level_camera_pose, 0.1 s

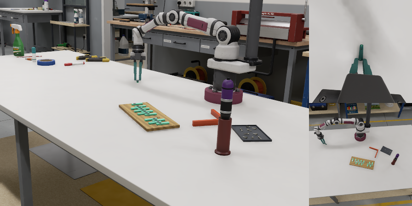R -80 438 2013, 0 99 -17, -100 0 -2, 13. Camera 1213, 1 27 96, 100 -2 0
R480610753500599483400500498013

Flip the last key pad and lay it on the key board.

R480608753500599483400500498011
